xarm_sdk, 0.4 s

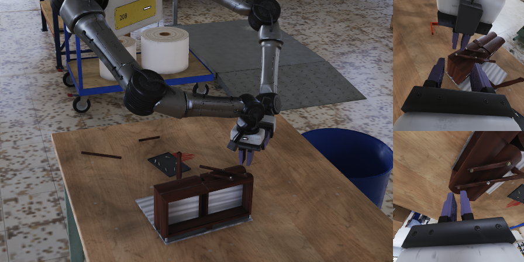R 553 -49 222, 0 1 -100, -97 -24 0, 12. L 528 43 236, 23 -91 -35, -97 -24 0, 54. Base. Camera 1323 -1504 1174, -49 74 -46, 83 56 2
right.set_servo_cartesian([553.4, -49.2, 222.3, -179.8, 0.3, -75.9])
right.set_gripper_position(107)
left.set_servo_cartesian([528.5, 43.3, 235.6, 179.4, -69.3, -75.3])
left.set_gripper_position(489)
base.move(0.0, 0.0, 0.0)

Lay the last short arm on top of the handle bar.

right.set_servo_cartesian([553.4, -49.8, 222.2, -179.8, 0.2, -75.9])
left.set_servo_cartesian([528.4, 42.7, 235.6, 179.3, -69.3, -75.3])
base.move(-10.0, -12.3, -7.2)
